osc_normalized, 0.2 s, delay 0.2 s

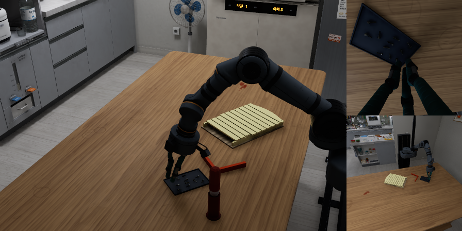R 659 188 44, 26 3 -97, -59 80 -13, 14. Base. Camera 192 1249 945, 34 -80 -49, -92 -39 -2

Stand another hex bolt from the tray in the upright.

[-0.032, -0.005, -0.029, 0.000, 0.000, 0.000, 0.79, 0.000, 0.000, 0.000]
